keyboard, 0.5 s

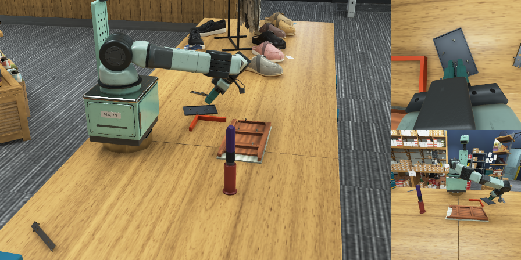R 49 850 2119, -61 79 4, 7 0 100, 10. Camera 901, -1 43 90, 100 1 0

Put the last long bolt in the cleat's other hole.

> f7 s2 k1 q11 j9
